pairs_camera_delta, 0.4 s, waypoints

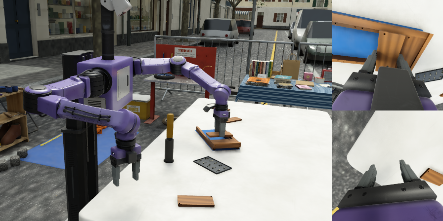R -140 239 1120, -3 96 28, 81 -14 58, 66. L 282 116 1695, -2 97 22, 20 22 -95, 58. Base. Camera 1392, 3 -96 -28

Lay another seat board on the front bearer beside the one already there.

R: position x=+0 y=+0 z=+0 | L: position x=-2 y=+8 z=-1 rotation rx=-1.2 ry=+0.1 rz=-0.4 grip=-10 | base forward=+0 left=+0 turn_left=+0.0
